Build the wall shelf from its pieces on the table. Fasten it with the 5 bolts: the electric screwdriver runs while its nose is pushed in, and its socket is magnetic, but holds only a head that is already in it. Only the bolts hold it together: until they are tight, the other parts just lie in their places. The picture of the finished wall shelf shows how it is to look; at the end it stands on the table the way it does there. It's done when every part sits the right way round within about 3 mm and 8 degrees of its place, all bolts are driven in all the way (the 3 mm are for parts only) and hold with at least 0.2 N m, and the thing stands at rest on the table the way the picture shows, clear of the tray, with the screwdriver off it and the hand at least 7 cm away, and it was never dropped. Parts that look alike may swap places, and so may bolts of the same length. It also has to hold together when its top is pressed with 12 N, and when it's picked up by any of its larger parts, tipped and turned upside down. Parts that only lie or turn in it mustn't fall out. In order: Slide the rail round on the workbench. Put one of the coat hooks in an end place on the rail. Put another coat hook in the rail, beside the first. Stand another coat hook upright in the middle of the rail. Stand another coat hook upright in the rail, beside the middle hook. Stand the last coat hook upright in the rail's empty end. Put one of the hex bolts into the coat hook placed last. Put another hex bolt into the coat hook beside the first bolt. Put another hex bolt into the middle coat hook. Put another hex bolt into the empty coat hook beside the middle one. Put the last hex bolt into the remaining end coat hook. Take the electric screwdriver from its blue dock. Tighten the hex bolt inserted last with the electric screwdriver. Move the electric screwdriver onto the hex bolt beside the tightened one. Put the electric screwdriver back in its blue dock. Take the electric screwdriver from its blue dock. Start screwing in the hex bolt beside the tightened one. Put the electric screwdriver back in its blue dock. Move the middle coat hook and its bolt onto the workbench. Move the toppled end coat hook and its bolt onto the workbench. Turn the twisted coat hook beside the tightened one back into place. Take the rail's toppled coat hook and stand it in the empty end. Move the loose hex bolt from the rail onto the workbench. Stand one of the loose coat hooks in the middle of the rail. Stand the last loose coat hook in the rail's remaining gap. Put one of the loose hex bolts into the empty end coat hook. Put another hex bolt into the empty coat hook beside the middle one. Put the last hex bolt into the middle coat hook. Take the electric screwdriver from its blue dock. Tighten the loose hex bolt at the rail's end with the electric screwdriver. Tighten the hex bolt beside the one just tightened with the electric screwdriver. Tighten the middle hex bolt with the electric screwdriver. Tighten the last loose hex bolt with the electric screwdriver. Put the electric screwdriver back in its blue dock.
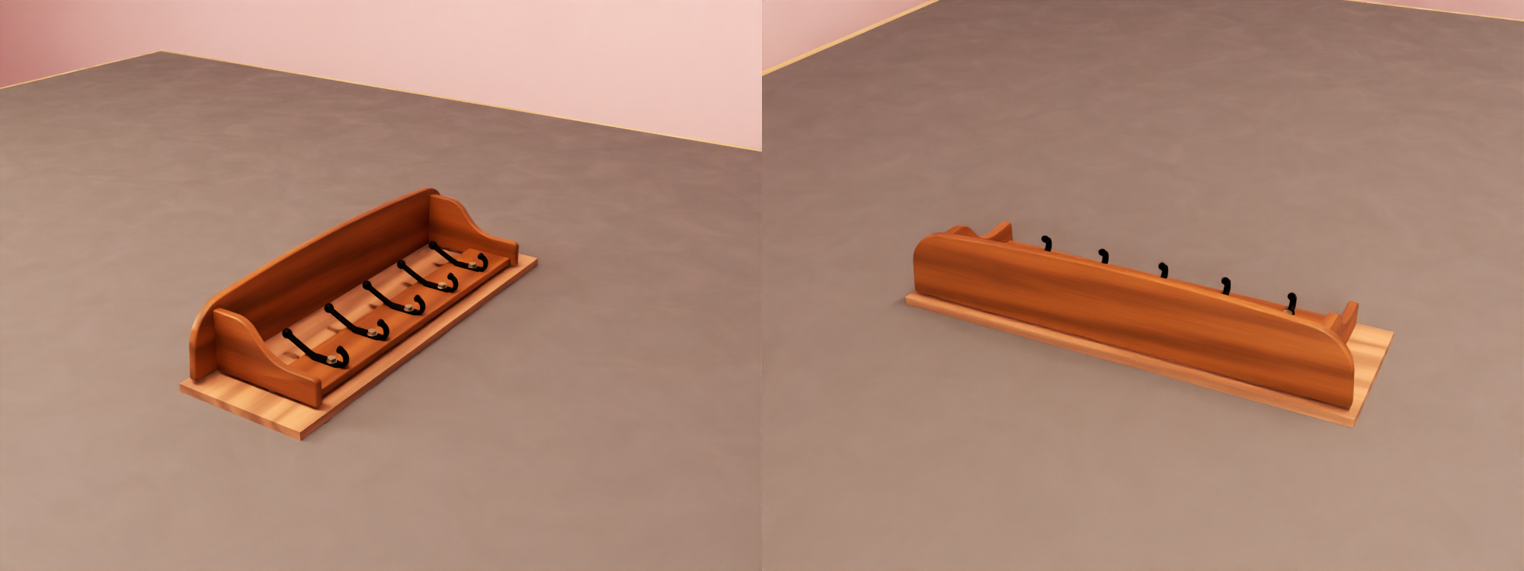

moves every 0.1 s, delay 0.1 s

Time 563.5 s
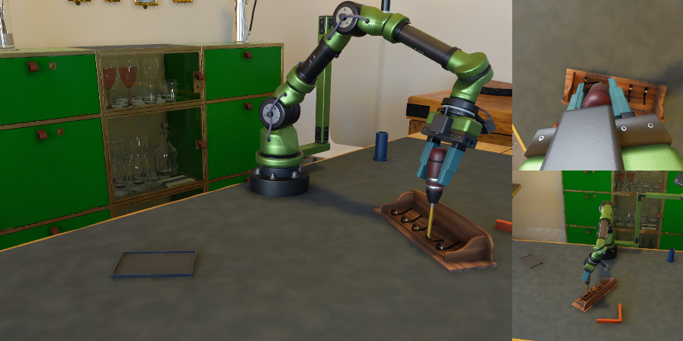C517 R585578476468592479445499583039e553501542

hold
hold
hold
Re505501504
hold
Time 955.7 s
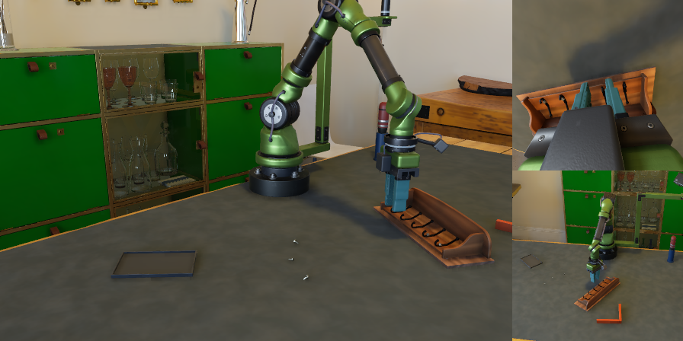C517 R573602500500600500482500598028e545492550

R461502481500515500500
R460503480500516500500
R459504481500516500500
R458505481500515500503
R459505480500515500500
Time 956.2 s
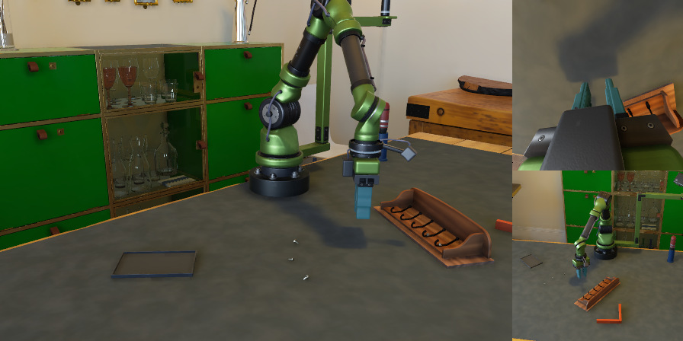C517 R552602489501600500511500599028e540492545

R459504480500515501500
R459504481500516501495
R459504480500516500500
R459504481500515500500
R460504480499515501505
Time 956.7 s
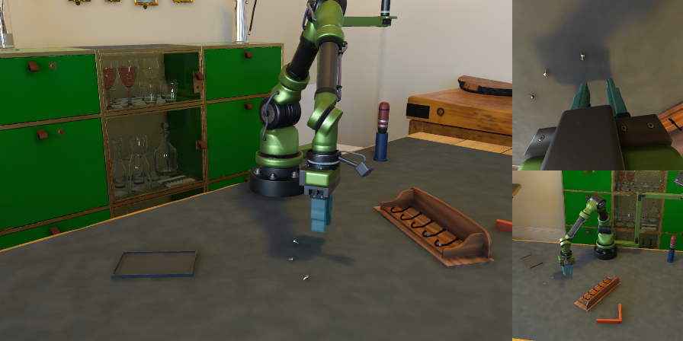C517 R529605478501600501540499592031e536496535

R463505482499514501500
R468505485500512500500
R474505488500509500500
R481504491500507500500
R488503494499505500500
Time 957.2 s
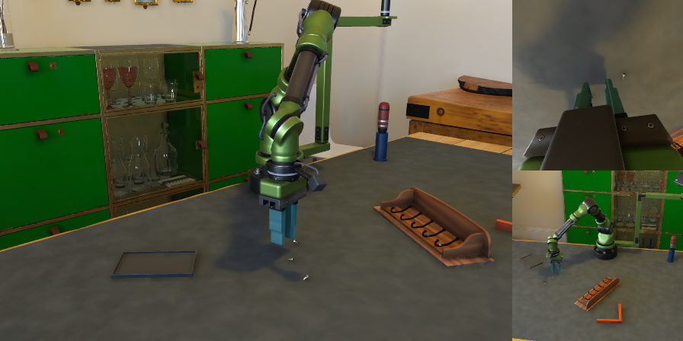C517 R510608469501600501561499579026e532501524

R495503497
R498502499
hold
hold
hold
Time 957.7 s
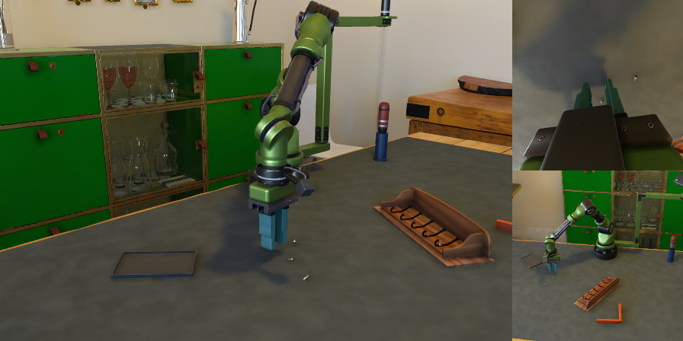C517 R507609467501600500564500577026e531503522

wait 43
R501500499500500500493
R504501496
R508501493500499500487
R513501489
R516502486500499500500
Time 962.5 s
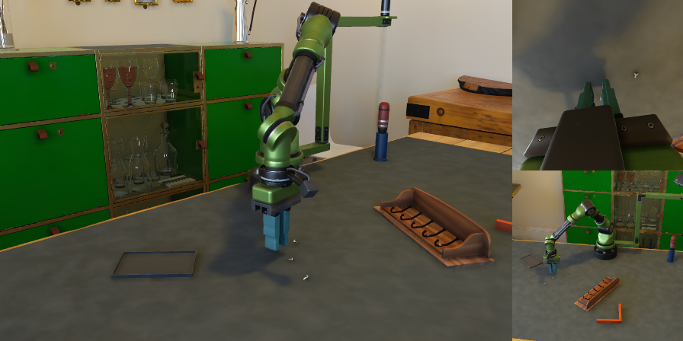C517 R509609465501600500564500577013e532503522

R517503486500499500500
R516504487500498500500
R512505489
R508505492
R504505497
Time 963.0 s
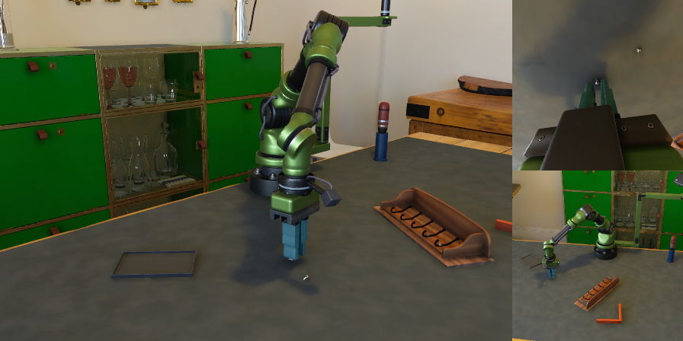C517 R517611459501600500562500579013e536508518

R501505500
R500505500
R500504500
hold
R499501500
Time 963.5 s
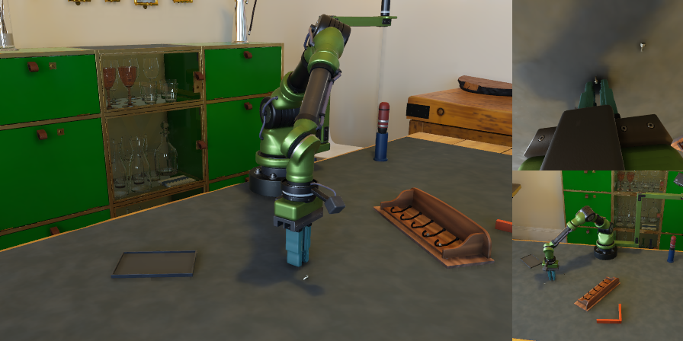C517 R518614457501600500562500579013e537510517

hold
hold
hold
hold
Re507503500
hold
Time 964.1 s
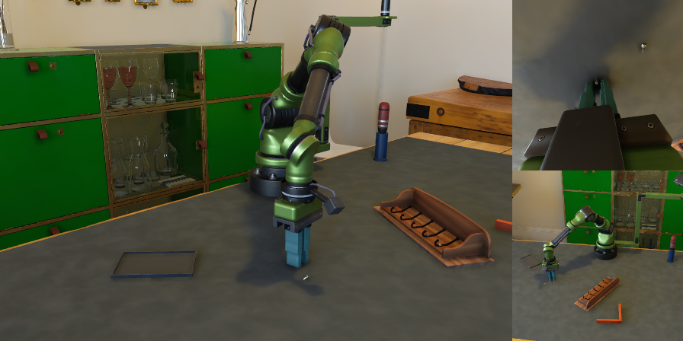C517 R518614457501600500562500579013e537510517

hold
R500500500
hold
R501500501
hold
R500500500500500500493
hold
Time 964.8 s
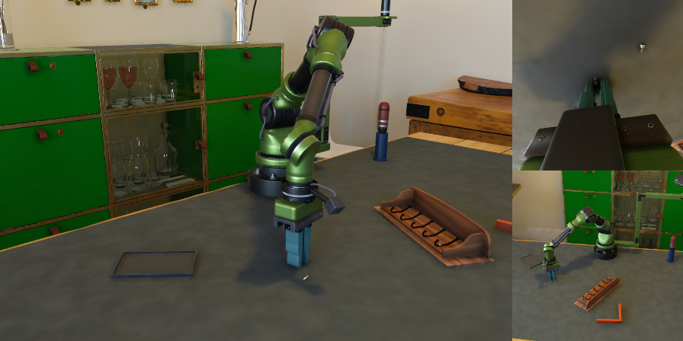C517 R518614458501600500562500579013e538511517

hold
hold
hold
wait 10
R500498500
R501495501
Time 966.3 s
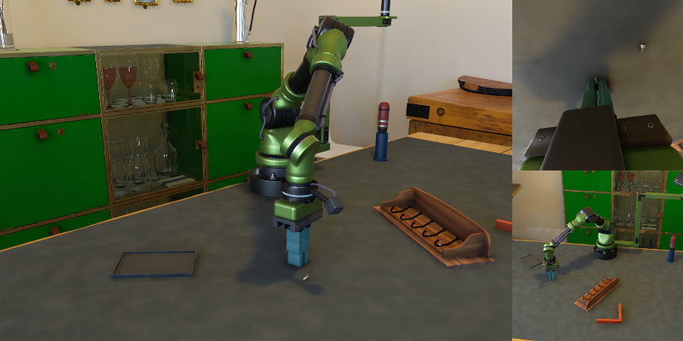C517 R518614457501600500562500579007e538511517

R503492503501499499500
R505490506502497498500
R510488511503495496500
R516488516505494493500
R521489522506492490500
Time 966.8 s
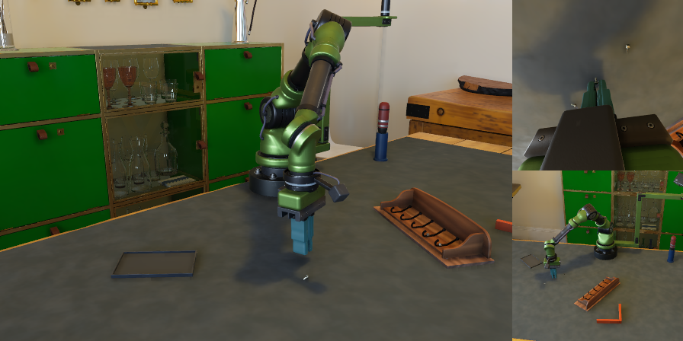C517 R522608461505600503557494582007e537507520

R526491527507489487500
R531494531507487484500
R533496534507487483500
R534496535506487481500
R535496534505488480500
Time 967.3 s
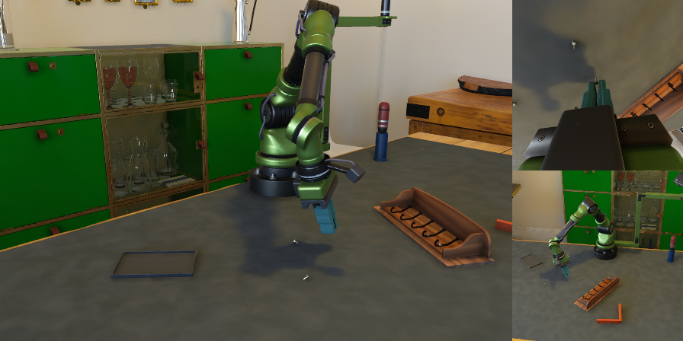C517 R537605478530593520533470590007e532501525

R536496533503488479500
R536496533501489478500
R536496533499490477500
R536496532497491475500
R537496531495492473500
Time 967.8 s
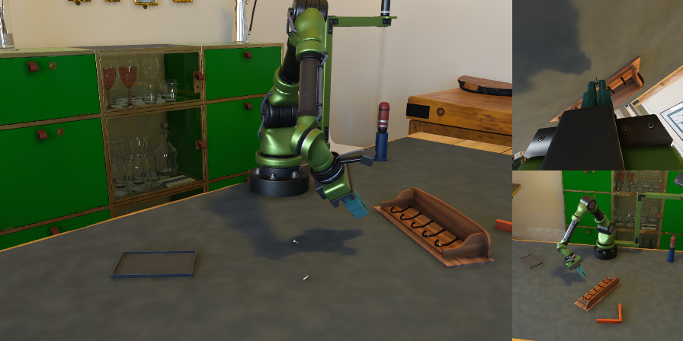C517 R557602497560574532497462592007e526498526

R537496529492494472500
R535496526490497473500
R532498523489499474500
R526500518489500478500
R519502513490501482500
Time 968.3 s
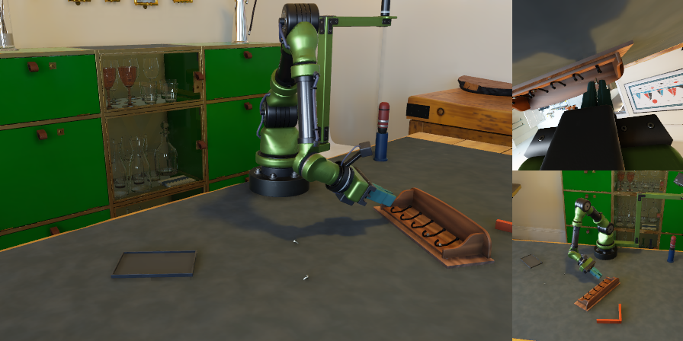C517 R576601512587541528476485596007e521502520

R513503509492501487500
R508504505495501493500
R503504502497501497500
R501503500
hold
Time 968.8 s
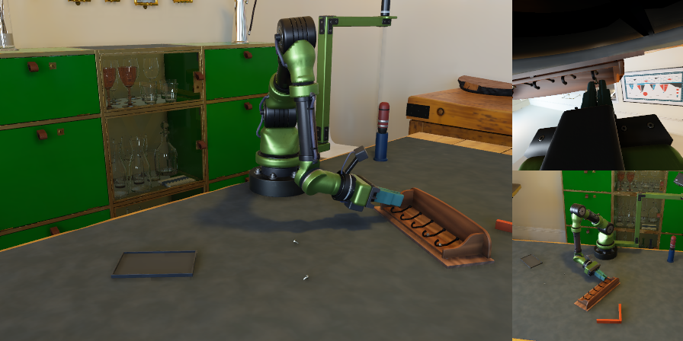C517 R581603516593528522477500597007e519509513

hold
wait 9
R499501500
hold
R499502500
R499504500
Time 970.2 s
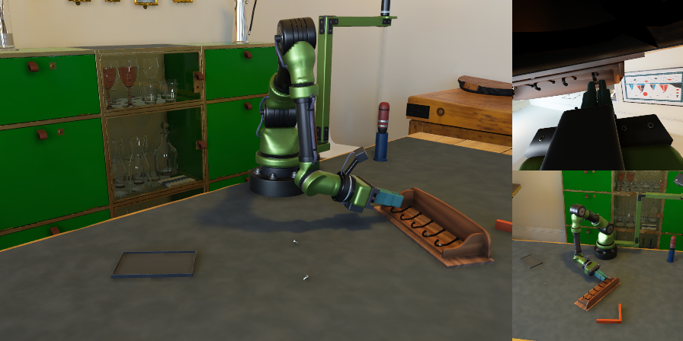C517 R581603516593529523477500597007e519510512

R499504499
R500503499
R500502500
hold
hold
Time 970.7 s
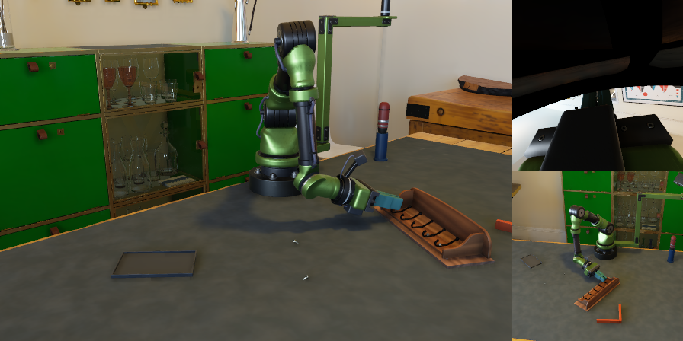C517 R581605515593528522477500597007e519511511

hold
hold
hold
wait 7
R500500500500500499500
R500501500499500498500
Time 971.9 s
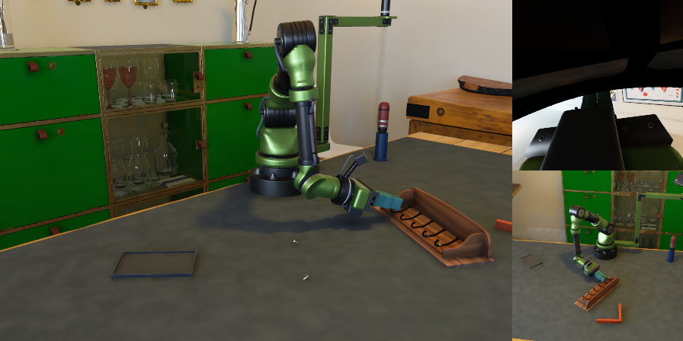C517 R581605515593529522477500597007e519511511

R500501500498500497500
R500501500
R500502500
R500502500502500500500
R500502500503500500500
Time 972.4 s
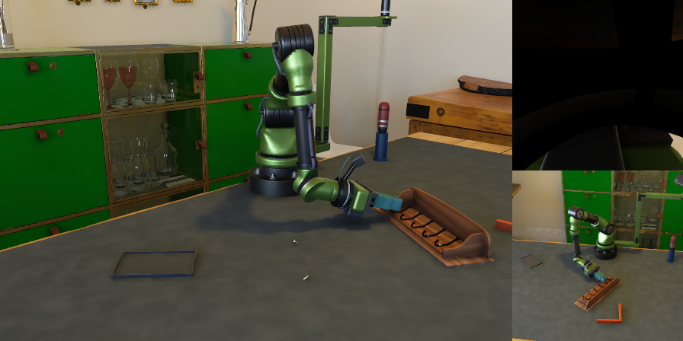C517 R581605515594526522477502597007e518513509

R500501500502500500500
hold
hold
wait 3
Re506499501
hold
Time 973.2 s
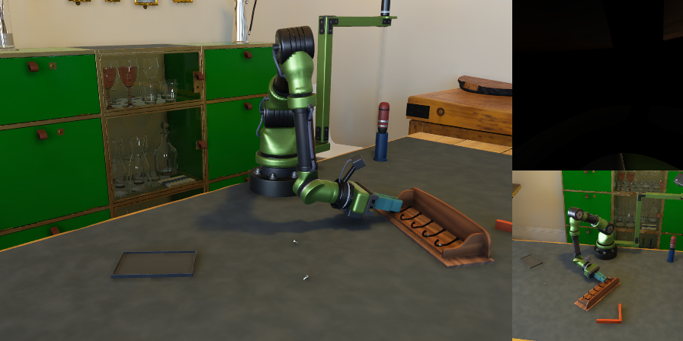C517 R581606515594525523477499597007e518514509

hold
hold
R500501500
R500502500
R500502500
R500502500
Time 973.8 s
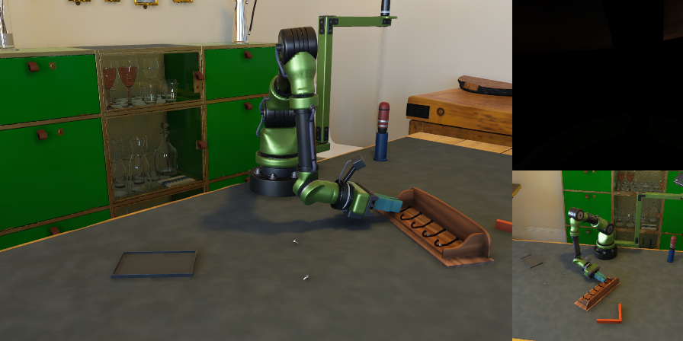C517 R581606515594525523477499597007e519514509

hold
hold
hold
hold
hold
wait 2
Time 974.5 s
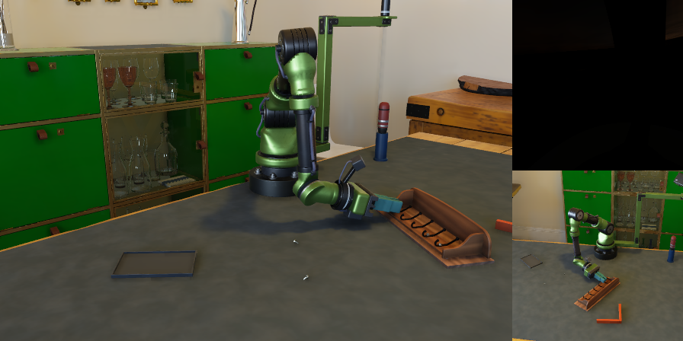C517 R581606515594525523477499597007e519515508

hold
R500501500500500501517
hold
hold
hold
hold
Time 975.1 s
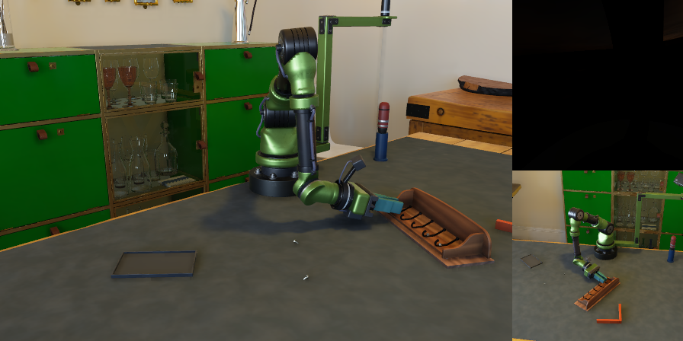C517 R581607515594525523477499597022e519514508

hold
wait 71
R500498500
R500496500
R499492500
R498489499
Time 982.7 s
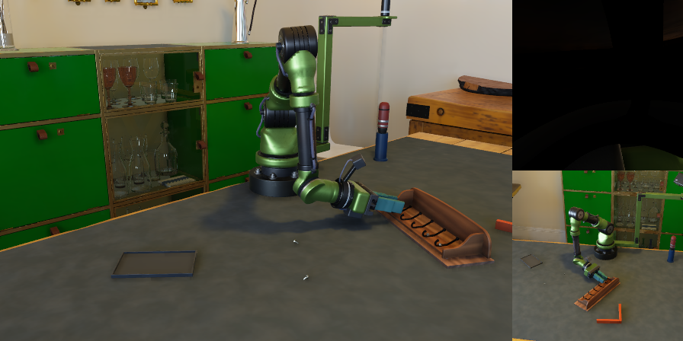C517 R581605515594526523477499597024e519514509

R495487494499499502500
R491487489499497505500
R486490484498496508500
R481494478497496510500
R476498472496494512500
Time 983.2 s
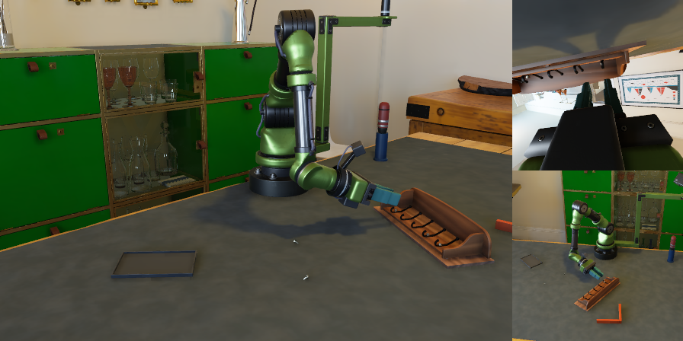C517 R576599509590535526473499596024e519505516

R473501467496493514500
R471503465495493515500
R470504465494493516504
R470505465493493516500
R470505464493493515500
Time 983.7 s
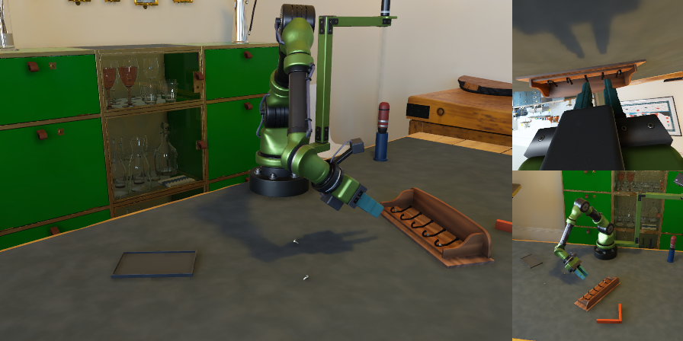C517 R562600492575558532461499592024e519503519

R470504464493493515500
R470504465492493515504
R470505465491493515500
R470505464491493515500
R470505463491492514500
